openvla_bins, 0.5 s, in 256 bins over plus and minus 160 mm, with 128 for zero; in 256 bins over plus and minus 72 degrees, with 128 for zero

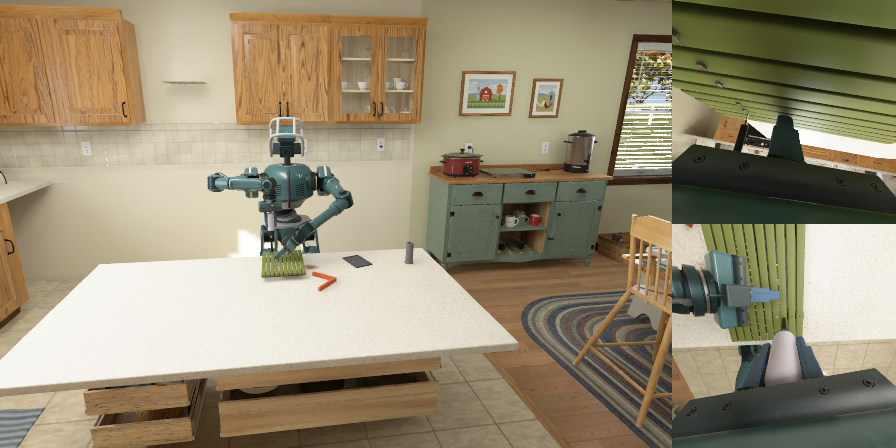R -329 4 2111, 0 96 28, -95 9 -31, 33. L -298 163 2103, -74 64 19, 1 29 -96, 0. Base. Camera 1568, 0 -96 -29

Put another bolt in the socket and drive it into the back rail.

128 126 127 128 128 128 3 128 126 127 128 128 128 0 128 128 128
